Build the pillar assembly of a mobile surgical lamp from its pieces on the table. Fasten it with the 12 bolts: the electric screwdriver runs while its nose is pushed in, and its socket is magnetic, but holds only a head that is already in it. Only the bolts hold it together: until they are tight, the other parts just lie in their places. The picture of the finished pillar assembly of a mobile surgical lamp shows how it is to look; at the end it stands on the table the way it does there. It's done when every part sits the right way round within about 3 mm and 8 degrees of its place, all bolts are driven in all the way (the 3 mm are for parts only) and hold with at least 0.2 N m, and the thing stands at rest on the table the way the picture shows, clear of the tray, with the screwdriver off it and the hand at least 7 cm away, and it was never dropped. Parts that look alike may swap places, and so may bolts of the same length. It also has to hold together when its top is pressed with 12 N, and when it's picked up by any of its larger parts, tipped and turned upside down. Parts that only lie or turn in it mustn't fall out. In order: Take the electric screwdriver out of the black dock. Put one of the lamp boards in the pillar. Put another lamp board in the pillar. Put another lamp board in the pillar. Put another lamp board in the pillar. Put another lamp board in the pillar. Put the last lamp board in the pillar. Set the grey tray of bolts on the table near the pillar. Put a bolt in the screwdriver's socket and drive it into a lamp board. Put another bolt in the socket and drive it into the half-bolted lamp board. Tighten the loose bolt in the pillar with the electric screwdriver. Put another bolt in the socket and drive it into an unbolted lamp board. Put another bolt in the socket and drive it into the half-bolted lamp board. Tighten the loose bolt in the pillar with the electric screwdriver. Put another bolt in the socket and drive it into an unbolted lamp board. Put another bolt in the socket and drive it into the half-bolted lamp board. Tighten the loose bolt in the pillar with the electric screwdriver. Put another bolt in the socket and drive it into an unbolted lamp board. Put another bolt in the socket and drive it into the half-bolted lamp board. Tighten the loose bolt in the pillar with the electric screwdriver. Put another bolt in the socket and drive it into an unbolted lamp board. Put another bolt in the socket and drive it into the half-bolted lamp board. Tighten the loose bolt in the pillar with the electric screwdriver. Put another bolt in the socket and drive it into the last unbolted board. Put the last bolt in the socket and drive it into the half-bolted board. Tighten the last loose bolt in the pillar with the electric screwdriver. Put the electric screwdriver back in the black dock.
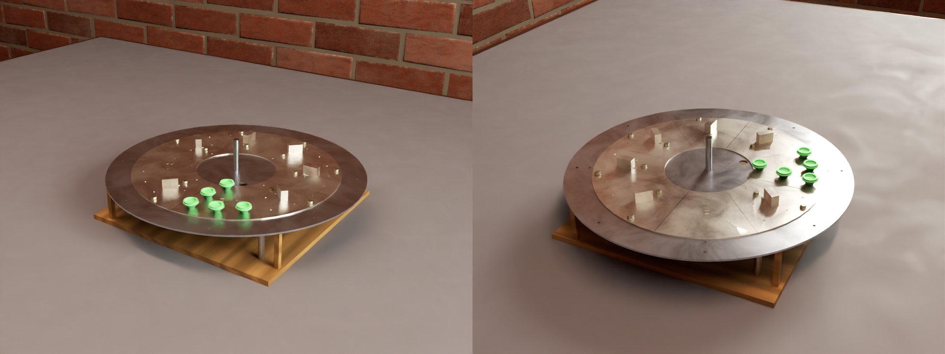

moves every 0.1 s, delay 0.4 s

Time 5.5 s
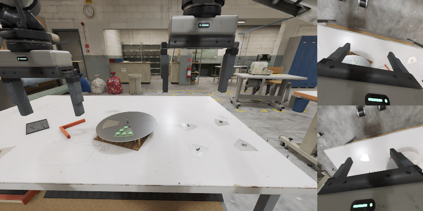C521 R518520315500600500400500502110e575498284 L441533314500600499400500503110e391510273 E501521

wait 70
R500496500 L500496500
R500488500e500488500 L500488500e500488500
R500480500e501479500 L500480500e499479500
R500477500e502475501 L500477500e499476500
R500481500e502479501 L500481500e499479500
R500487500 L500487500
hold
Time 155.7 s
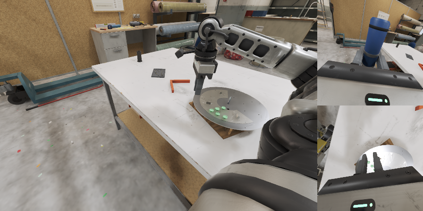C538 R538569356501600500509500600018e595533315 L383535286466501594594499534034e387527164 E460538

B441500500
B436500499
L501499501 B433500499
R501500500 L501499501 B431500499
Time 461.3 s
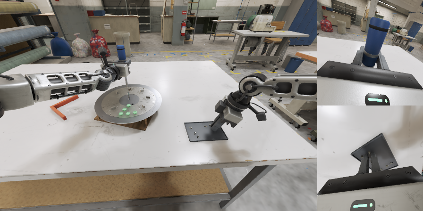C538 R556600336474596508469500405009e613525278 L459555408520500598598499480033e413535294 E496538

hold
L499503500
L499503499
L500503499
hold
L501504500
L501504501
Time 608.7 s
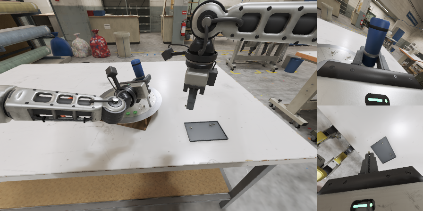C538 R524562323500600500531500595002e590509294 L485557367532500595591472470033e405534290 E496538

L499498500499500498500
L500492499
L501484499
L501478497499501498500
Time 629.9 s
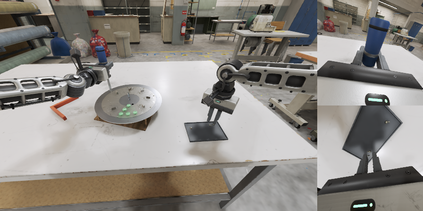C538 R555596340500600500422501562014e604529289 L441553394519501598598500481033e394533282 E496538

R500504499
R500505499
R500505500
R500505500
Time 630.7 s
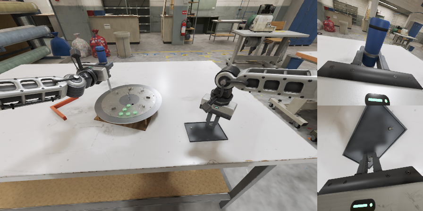C538 R554600338500600500421501562014e604531289 L441553394519501598598500481033e394533282 E496538

hold
hold
hold
hold
R500501500500500500497
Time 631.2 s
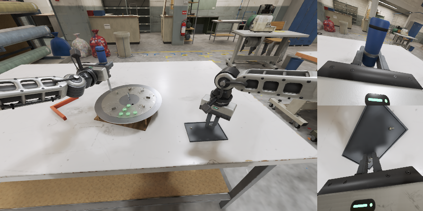C538 R554601338500600500421501561014e604531289 L441553394519501598598500481033e394533282 E496538

hold
R500501500500500500497
hold
hold
hold
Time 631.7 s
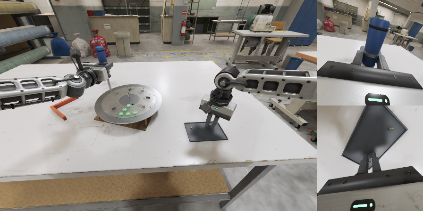C538 R554601338500600500421500561012e604531289 L441553394519501598598500481033e394533282 E496538

hold
hold
hold
hold
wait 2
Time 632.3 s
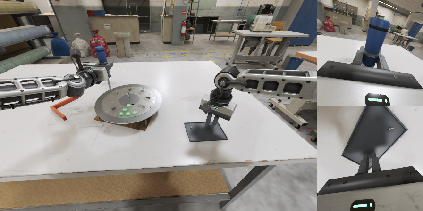C538 R553601338500600500421500561011e604531289 L441553394519501598598500481033e394533282 E496538

hold
R500499500
R500497499
R498496498
R496496497
R494498497
R494500496
R495502496
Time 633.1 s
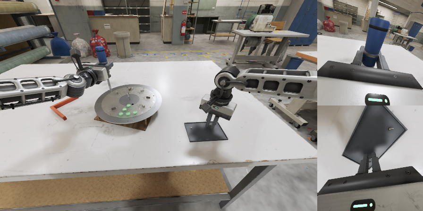C538 R553600338500600500421500561011e604531289 L441553394519501598598500481033e394533282 E496538

R496503497
R498504499
R499503500500500500506
hold
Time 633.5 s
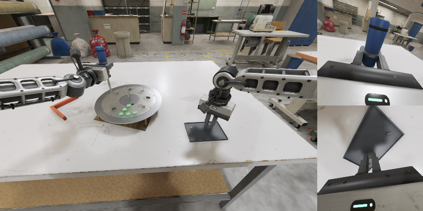C538 R551600337500600500421500562011e604531290 L441553394519501598598500481033e394533282 E496538

R500501500
hold
hold
hold
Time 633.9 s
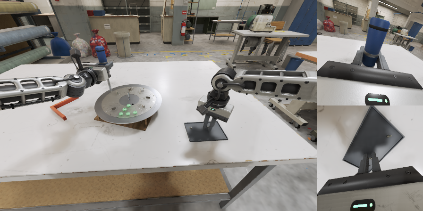C538 R550601336500600500421500561017e603531290 L441553394519501598598500481033e394533282 E496538

hold
hold
hold
hold
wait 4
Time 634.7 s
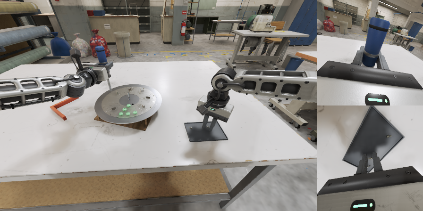C538 R550601336500600500421500561017e603531290 L441553394519501598598500481033e394533282 E496538

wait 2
R500500500
R500499499
R500496499
R500493500
R500491500
R500492500
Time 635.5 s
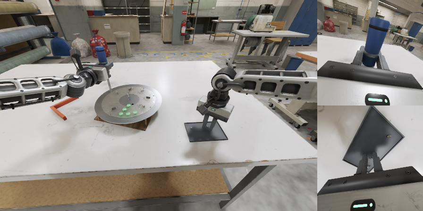C538 R550601336500600500421501561017e603531290 L441553394519501598598500481033e394533282 E496538

R500493500500502500493
R501495500500507500500
R501497500500514500500
R501498499500523500500
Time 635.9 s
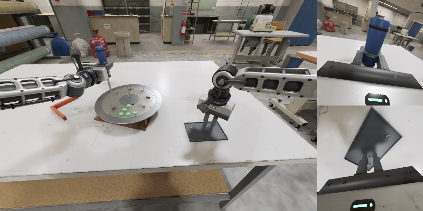C538 R550598336500600500421500561017e604530289 L441553394519501598598500481033e394533282 E496538

R502499499500531500500e501496498
R503499499500537500500
R503499500500541500500
R503499500500542500500
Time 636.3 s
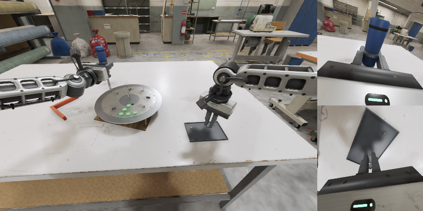C538 R550596336500600500435500576010e604529289 L441553394519501598598500481033e394533282 E496538

R503500499500543500500
R503500499500543500500
R503499499500540500500
R503499500500536500500e502496498
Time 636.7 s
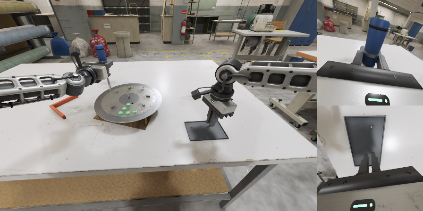C538 R552594336500600500487501599010e604527288 L441552394519501598598499481033e394532281 E496538

R502499500501529500500
R501500500501520500500
R500500499500511500500
R500500500500505500500
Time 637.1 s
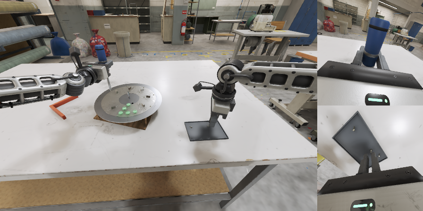C538 R553594336500600499544501590010e605527288 L441552394519501598598500481033e394532281 E496538

hold
hold
hold
hold
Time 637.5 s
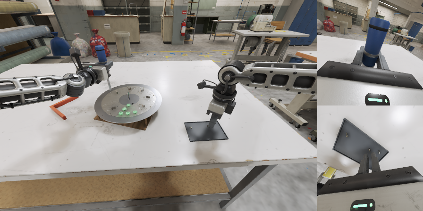C538 R553595336500600500562500579010e605527287 L441552394519501598598500481033e394532282 E496538

hold
hold
hold
hold
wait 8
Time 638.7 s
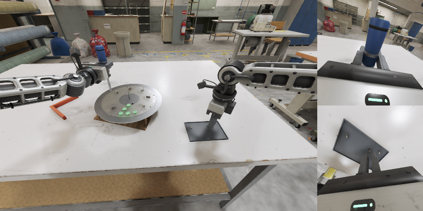C538 R553595336500600500562500579010e605527287 L441552394519501598598500481033e394532282 E496538

hold
hold
hold
hold
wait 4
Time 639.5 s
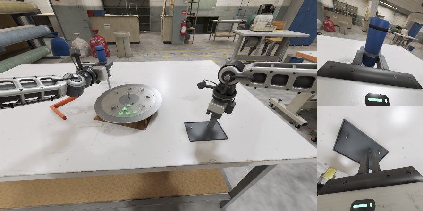C538 R553595336500600500562500579010e605527287 L441552394519501598598500481033e394532282 E496538

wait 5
R500501500 L500500500
R500503500 L500501500
R500507500500499500500 L499502500
R501509500 L499502500
R501510501 L499502501
R501509501 L499502501
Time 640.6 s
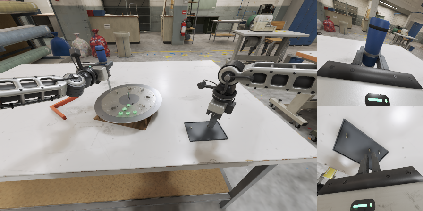C538 R553595336500600500562500579010e605527288 L441553394519501598598500481033e394533282 E496538

R500506500500499500500 L499501500
R500503500 L499500499
L499500498
L500500498
